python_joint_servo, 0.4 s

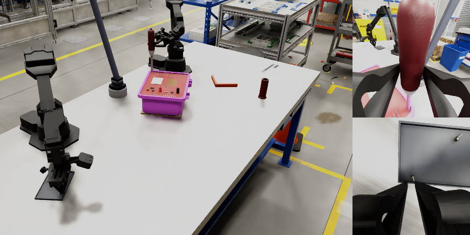R joints -34 15 110 0 55 -75, 376 -686 29, 1 0 -100, -65 76 -1, 12. L joints 48 -34 142 84 58 74, 110 160 263, -30 -92 -25, -95 32 -4, 35. Camera 1162 -1195 852, -47 72 -52, 83 56 3
right.servo_j([-0.601, 0.256, 1.918, 0.001, 0.956, -1.308])
right.gripper.move(0.012)
left.servo_j([0.832, -0.591, 2.487, 1.465, 1.011, 1.298])
left.gripper.move(0.035)

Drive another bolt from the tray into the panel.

left.gripper.move(0.025)
